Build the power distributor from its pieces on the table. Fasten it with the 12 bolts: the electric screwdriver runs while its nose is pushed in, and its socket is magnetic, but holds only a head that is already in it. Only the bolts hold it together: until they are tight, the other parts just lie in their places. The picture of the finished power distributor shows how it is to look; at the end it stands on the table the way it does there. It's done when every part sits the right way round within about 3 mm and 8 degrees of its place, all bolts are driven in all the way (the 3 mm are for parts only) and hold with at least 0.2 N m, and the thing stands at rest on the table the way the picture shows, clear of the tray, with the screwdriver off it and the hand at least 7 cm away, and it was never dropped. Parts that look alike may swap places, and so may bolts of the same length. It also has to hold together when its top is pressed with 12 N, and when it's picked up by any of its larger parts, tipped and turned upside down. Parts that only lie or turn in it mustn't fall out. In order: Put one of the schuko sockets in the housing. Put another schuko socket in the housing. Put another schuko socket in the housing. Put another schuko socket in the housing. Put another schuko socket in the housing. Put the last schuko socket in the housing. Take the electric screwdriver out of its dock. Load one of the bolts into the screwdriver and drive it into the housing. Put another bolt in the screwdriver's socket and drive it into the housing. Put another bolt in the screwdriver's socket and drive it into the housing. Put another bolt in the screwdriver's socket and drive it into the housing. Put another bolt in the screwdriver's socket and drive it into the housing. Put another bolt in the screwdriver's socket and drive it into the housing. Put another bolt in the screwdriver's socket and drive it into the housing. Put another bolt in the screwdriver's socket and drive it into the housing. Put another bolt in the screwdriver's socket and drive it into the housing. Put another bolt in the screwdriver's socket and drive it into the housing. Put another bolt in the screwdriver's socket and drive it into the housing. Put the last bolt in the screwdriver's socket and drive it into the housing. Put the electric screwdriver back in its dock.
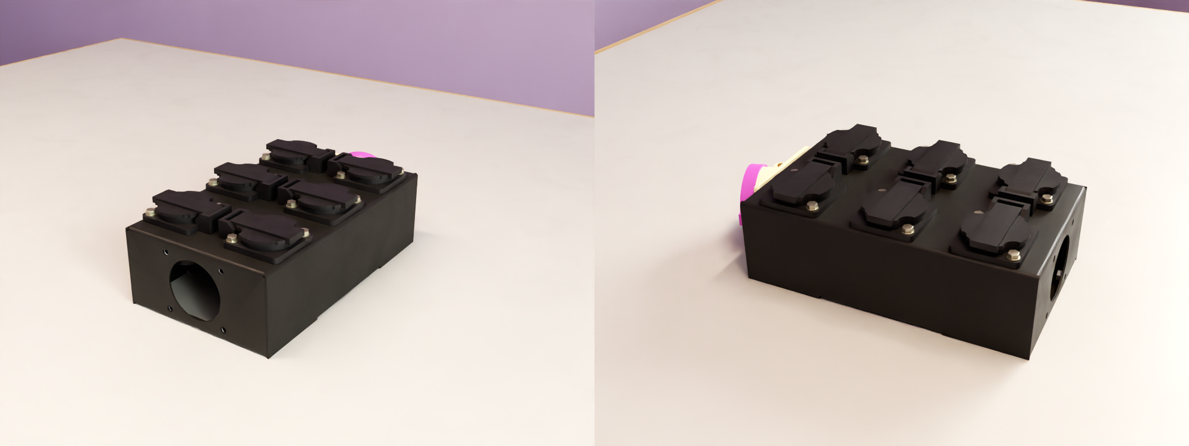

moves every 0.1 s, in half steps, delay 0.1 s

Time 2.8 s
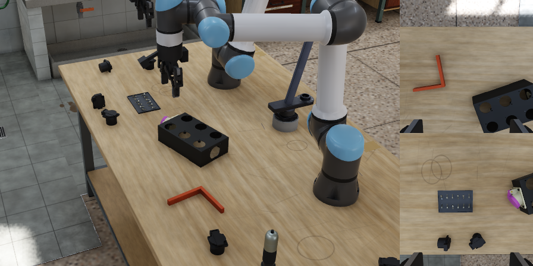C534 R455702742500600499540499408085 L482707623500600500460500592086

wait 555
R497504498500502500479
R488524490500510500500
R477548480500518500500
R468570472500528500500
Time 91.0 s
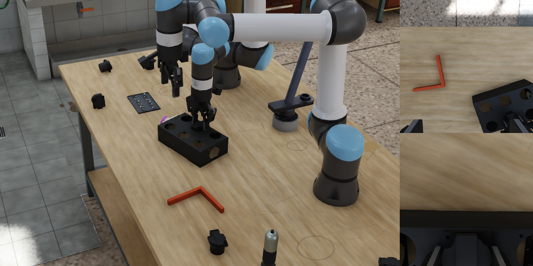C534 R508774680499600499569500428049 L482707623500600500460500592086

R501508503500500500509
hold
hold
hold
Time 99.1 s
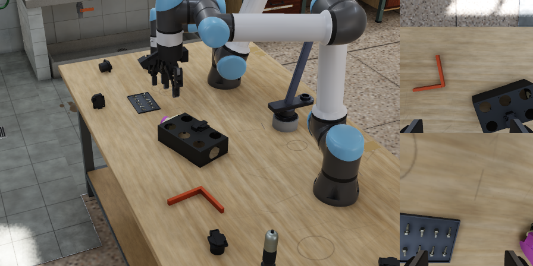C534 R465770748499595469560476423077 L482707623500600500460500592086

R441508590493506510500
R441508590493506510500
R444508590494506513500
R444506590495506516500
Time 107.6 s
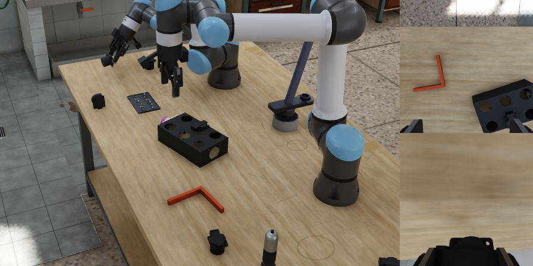C534 R412775813453580462544484412062 L482707623500600500460500592086

R547484409478512476500
R546486411479512474500
R547486409480512472500
R545484410481512471500
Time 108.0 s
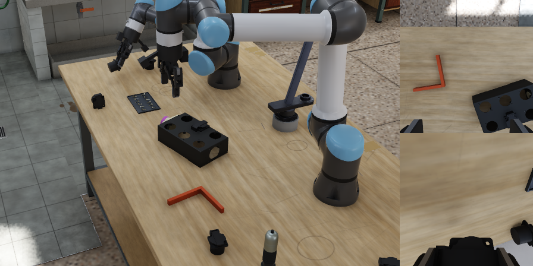C534 R422772793463581454530463412062 L482707623500600500460500592086

R545484410484512470500
R544484407485514471500
R543486409486514470500
R542486410489512469500
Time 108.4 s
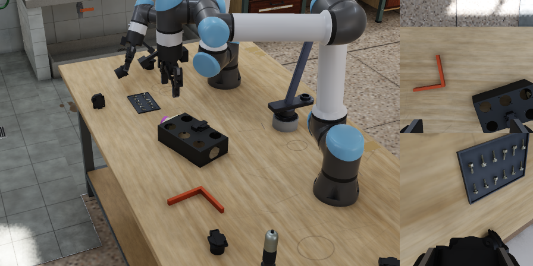C534 R432769773476582448510449415062 L482707623500600500460500592086

R544484411491512470500
R547484409492514468500
R549486407492514468500
R549486407495514468500
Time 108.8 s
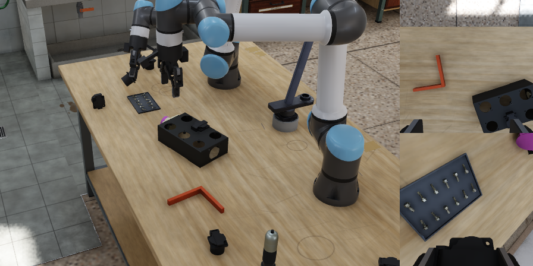C534 R442766754490583445489444418062 L482707623500600500460500592086

R547484409496514469500
R547482409499514468500
R546482408501514469500
R545482405504514469500
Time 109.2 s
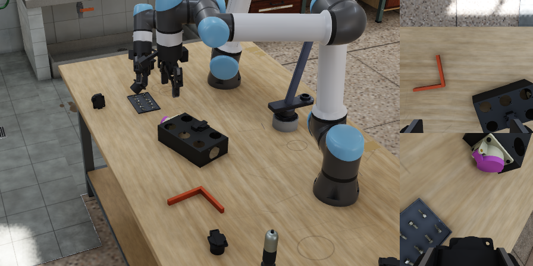C534 R453763734503583445467449421062 L482707623500600500460500592086

R546484408504514469500
R546486411505514470500
R547488409507514471500
R546488411509514472500
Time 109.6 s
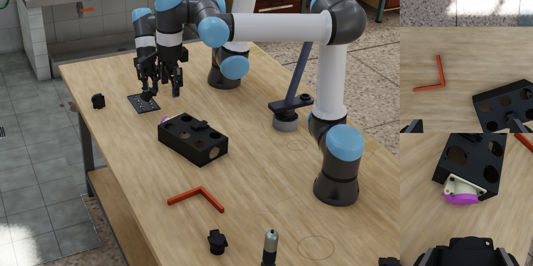C534 R463759714517584448448463423062 L482707623500600500460500592086

R548486412511514472500
R549486410511516472500
R546486411512516474500
R544488411514514475500
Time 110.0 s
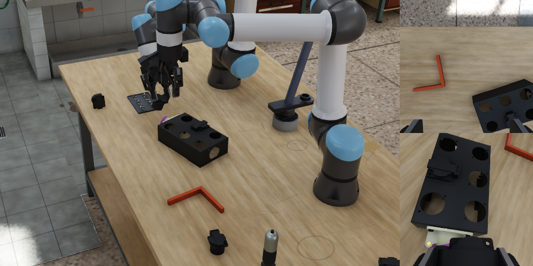C534 R474757695529584453433483428062 L482707623500600500460500592086

R535502428513512480500
R527522444510510485500
R515528469505504492500
R505524489
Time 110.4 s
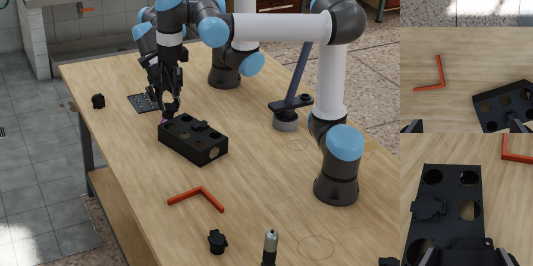C534 R482759681537583459427499432062 L482707623500600500460500592086

R500516500
hold
R498500499
hold
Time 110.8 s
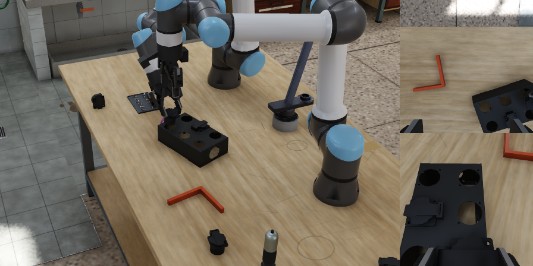C534 R482761680537583459427500432062 L482707623500600500460500592086

hold
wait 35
R500502500
R500506500
R500508500
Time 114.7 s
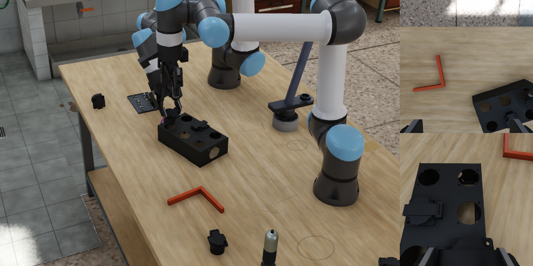C534 R482762680537583459427500432062 L482707623500600500460500592086

R502510501
R502510501
R499512502
R499510502
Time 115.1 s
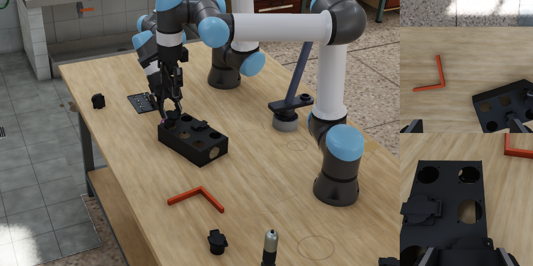C534 R482764680537583459427500432062 L482707623500600500460500592086

R500508500
R501506498
R504504498
R505502496
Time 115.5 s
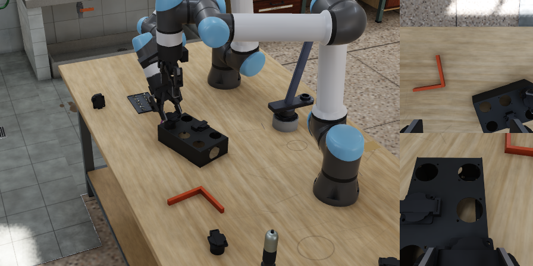C534 R482766680537583459427500432062 L482707623500600500460500592086

R503500495
R502500497498500499500
R500502500494500494500
R498502503490500489500
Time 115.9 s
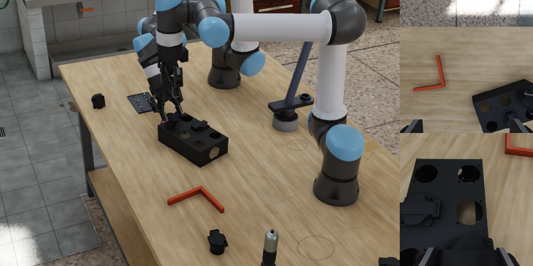C534 R482766680538582458427499432062 L482707623500600500460500592086

R498504503487500487500
R498504503486500488500
R498506503488500490500
R498506503490500489500
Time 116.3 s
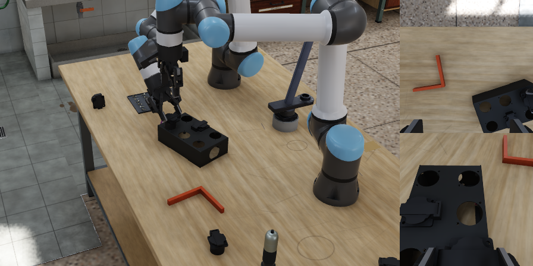C534 R481767681545575451427499432062 L482707623500600500460500592086

R499508502493500493500
R499510502494500494500
R499510502
R499510502
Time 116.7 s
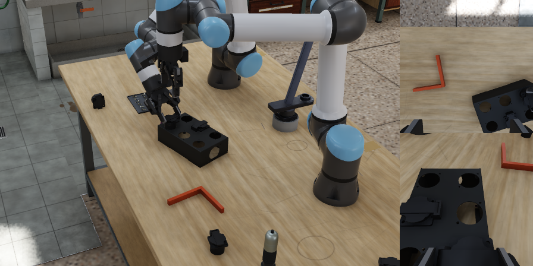C534 R481769681548571448427500432062 L482707623500600500460500592086

R499508502498500499500
R497510501
R497510501
R500510500
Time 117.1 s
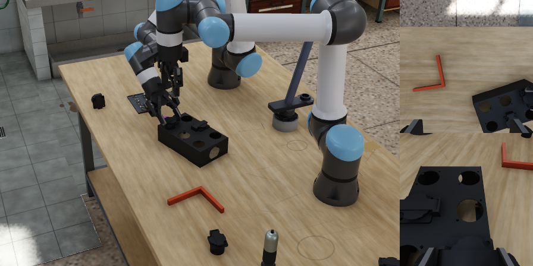C534 R481771681549570447427500432062 L482707623500600500460500592086

R500510500
R500510500
R500510500
R500510500
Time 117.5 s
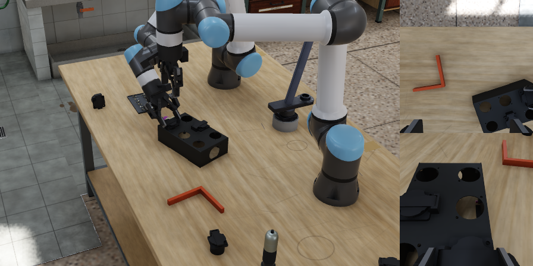C534 R481773681549570447427500432062 L482707623500600500460500592086

R500508500
R499508502
R499506502
R500500500
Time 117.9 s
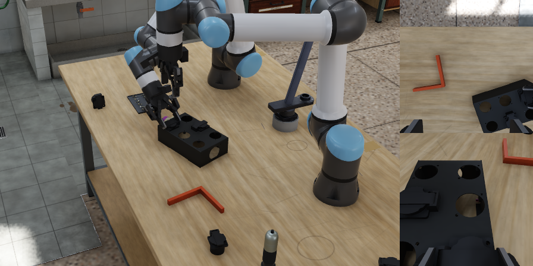C534 R481774681549570448427500432062 L482707623500600500460500592086

hold
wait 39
R500500500500500500514
R500500500500500500509
hold
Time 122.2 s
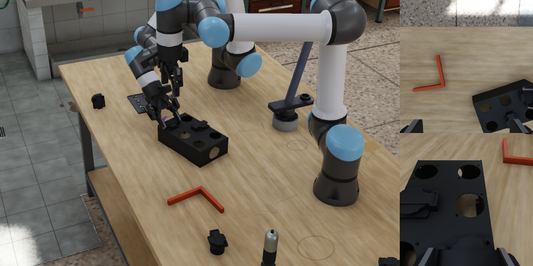C534 R481774681549570447427500432077 L482707623500600500460500592086

hold
hold
hold
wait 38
R499492502
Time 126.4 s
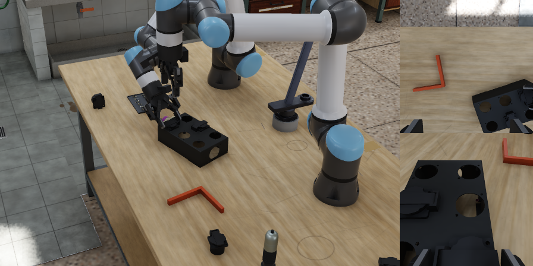C534 R481774681549570447427500432071 L482707623500600500460500592086

R494476506
R489460517498498503500
R485450531497496508500
R484460547495490516493
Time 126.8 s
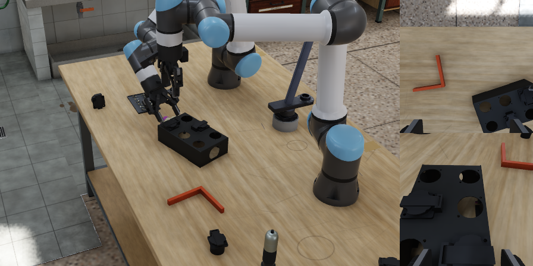C534 R479767685547571447427497431071 L482707623500600500460500592086

R484478564491486525500
R488496573490482529500
R485502574492480531500
R484506576492480531500
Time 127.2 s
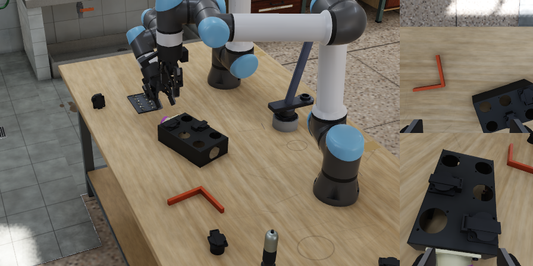C534 R475764700538576447439477424064 L482707623500600500460500592086

R484506576495480530500
R485506578496478531500
R485504578499476531500
R485504578499476531500
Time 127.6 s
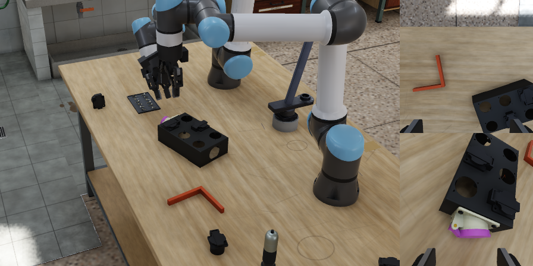C534 R472765717528581448459462417064 L482707623500600500460500592086

R486504579500476529500
R486504579503476528500
R484502580505476529500
R482504582506474528500
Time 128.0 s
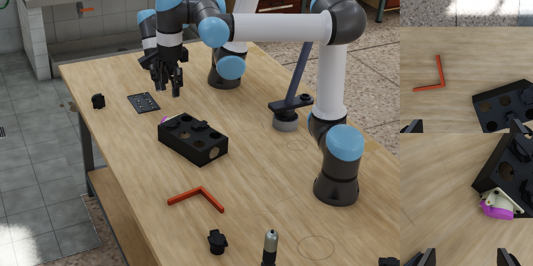C534 R468766735518586452484455412064 L482707623500600500460500592086

R481504583507472526500
R483506584508472524500
R484506587510472525500
R484506587511472524500
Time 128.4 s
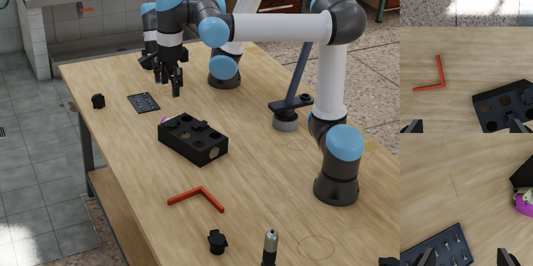C534 R465767753509591459511458410064 L482707623500600500460500592086

R480506589512470522500
R481504588513470520500
R482504589514470519500
R484504590515470517500
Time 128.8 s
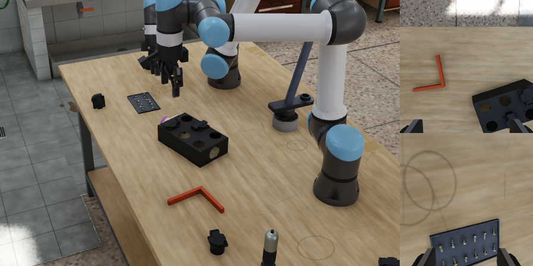C534 R461768773502595468537469412064 L482707623500600500460500592086

R484504590516468515500
R485504593517468514500
R485504596517468514500
R484504594517468511500
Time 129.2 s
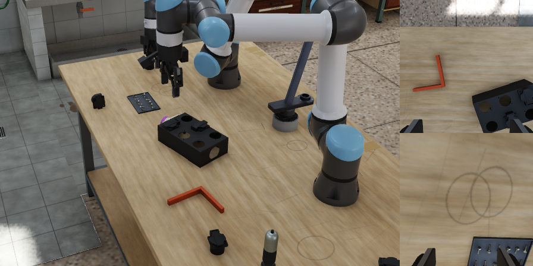C534 R457769793498598478560484421064 L482707623500600500460500592086

R481504595519466508500
R478502596518466505500
R481502595518466505500
R483504596518466502500
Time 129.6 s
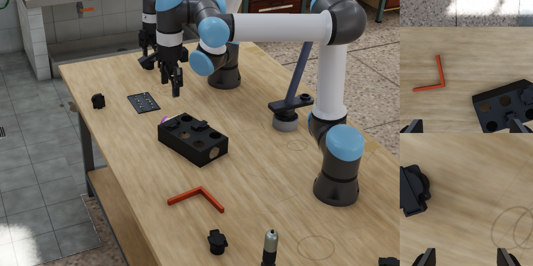C534 R454769813497599489578496438064 L482707623500600500460500592086

R483504599517464499500
R485504586516470498500
R489504564513478499500
R492502538507488500500
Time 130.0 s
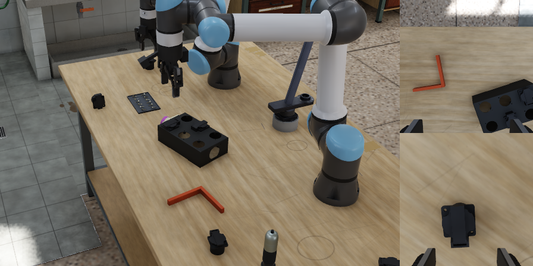C534 R451770831499600499590501456064 L482707623500600500460500592086

R497502515503494499500
R498500503
hold
hold
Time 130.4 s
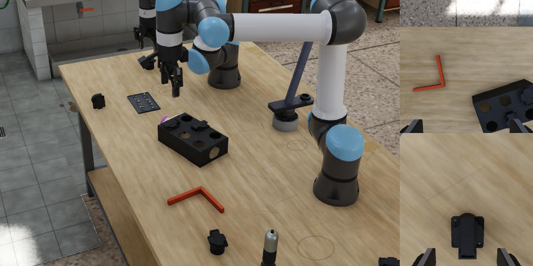C534 R450770833499600500591501459064 L482707623500600500460500592086

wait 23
R500502500
R500510500
R501522498
R502532497
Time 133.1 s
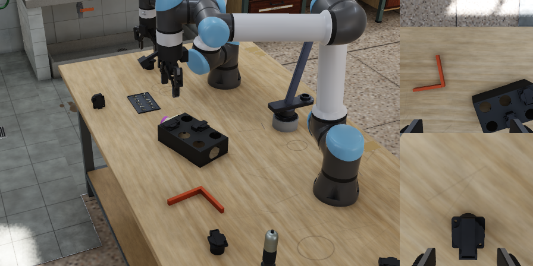C534 R450772833499600500591501459064 L482707623500600500460500592086

R502538497501500498500
R501536498
R501530498
R500526500
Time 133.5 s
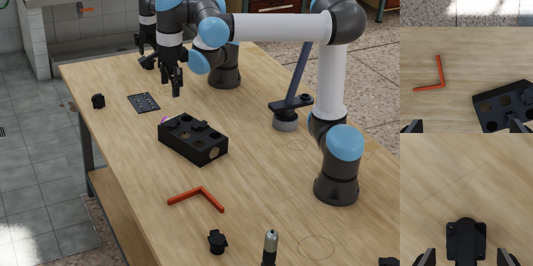C534 R450779832500600500591500459064 L482707623500600500460500592086

R500522500
R500516500
R500510500
hold
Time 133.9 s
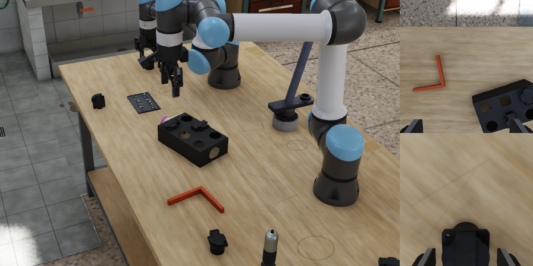C534 R450783832500600500591500459064 L482707623500600500460500592086

R500502500500500500471
R500500500
hold
hold
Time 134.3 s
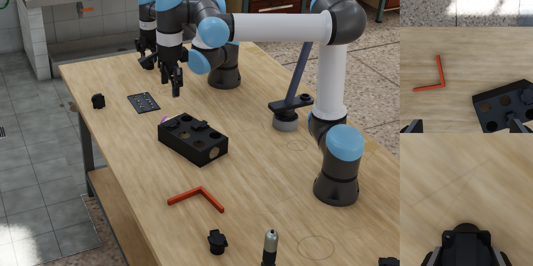C534 R450784832500600501591500459049 L482707623500600500460500592086

hold
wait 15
R500486500
R500470500
R503454488500502500500
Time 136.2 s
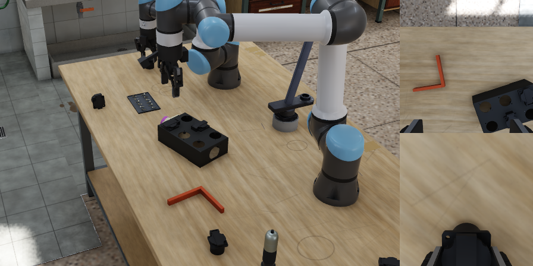C534 R450781832500600501591501459049 L482707623500600500460500592086

R510446471498504499500
R517452444498504499500
R523470417498506496500
R526484405497508493500
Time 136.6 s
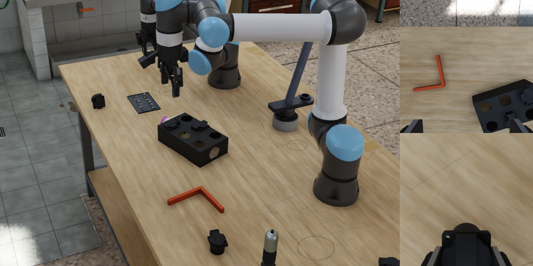C534 R454772821501600500589500455049 L482707623500600500460500592086

R526488402496508495500
R527490400496508495500
R530490400497508493500
R532488399499508494500
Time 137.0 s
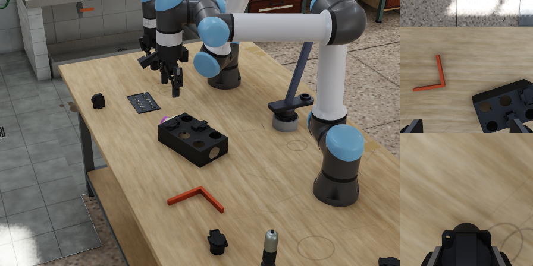C534 R460769799505600499586496450049 L482707623500600500460500592086

R530488403499508494500
R529486404499508494500
R530486403499506494500
R533486402501506496500
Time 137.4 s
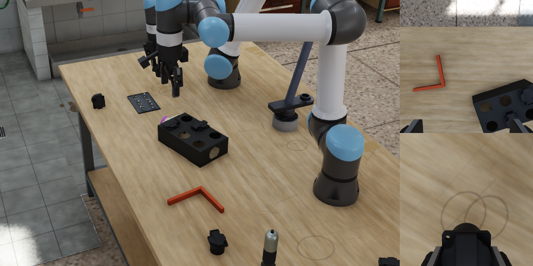C534 R467766777508600500583493445049 L482707623500600500460500592086

R532488404502508494500
R532488399502508494500
R532488397502508494500
R529486397502508497500
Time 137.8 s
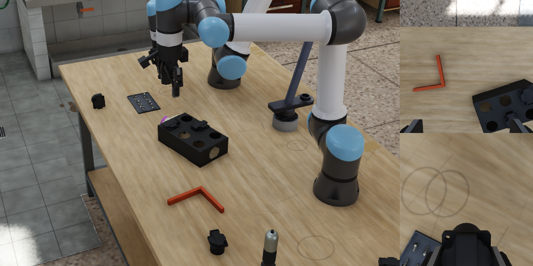C534 R474763756512599502579492440049 L482707623500600500460500592086

R530488400503508495500
R531490401503508495500
R530488400505508496500
R527486400507508497500
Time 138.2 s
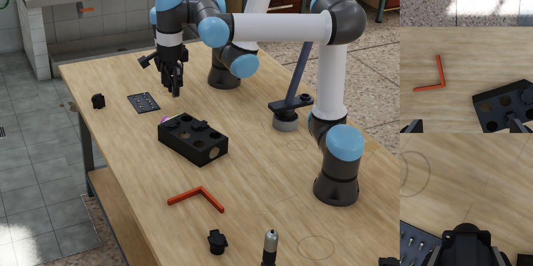C534 R481761734514599506576493435049 L482707623500600500460500592086

R527486403507508497500
R529488402506508499500
R529488402506508499500
R531490401506508499500
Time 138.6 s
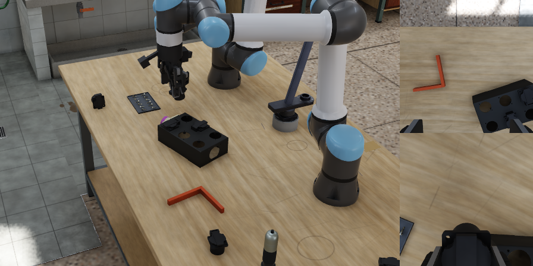C534 R488757713516598511572496430049 L482707623500600500460500592086

R530492400507506500500
R525506414507506500500
R519520431504506501500
R512528460
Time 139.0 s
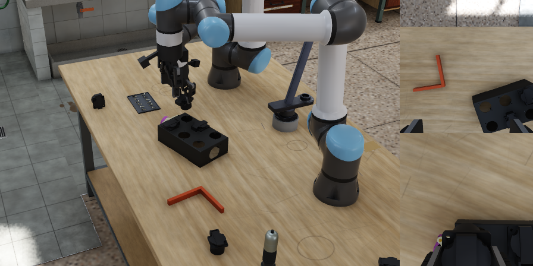C534 R493758695516597516568501427049 L482707623500600500460500592086

R505528484
R499518497
hold
hold
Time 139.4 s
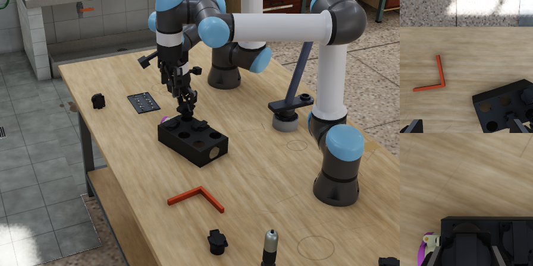C534 R494762693516598515568500427049 L482707623500600500460500592086

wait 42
R500502500
R500506500
R499510502
R499510502
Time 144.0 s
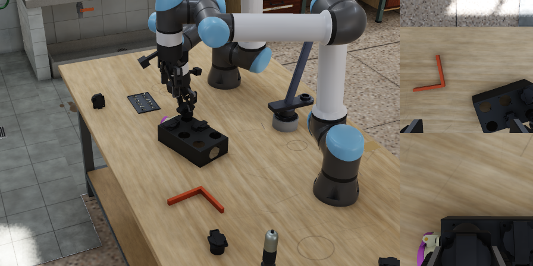C534 R494763693516598515568500427049 L482707623500600500460500592086

R498510499
R498510499499500502500
R500510500
R500508500
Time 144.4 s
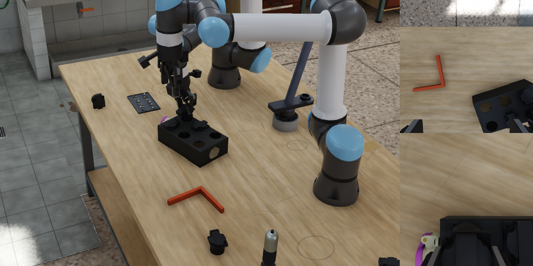C534 R494765693515598515568500427049 L482707623500600500460500592086

R498506499
R497502498
R495500497
R495500497
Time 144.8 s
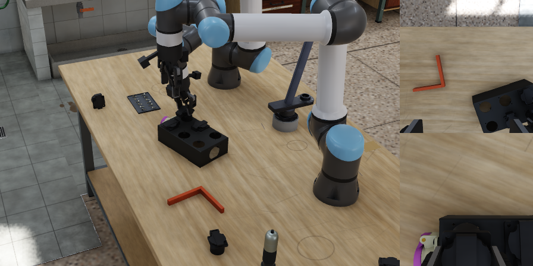C534 R493766693516598515568500427049 L482707623500600500460500592086

R497500498499500502500
R500502500495500508500
R501502503490500512500
R501502503488500514500
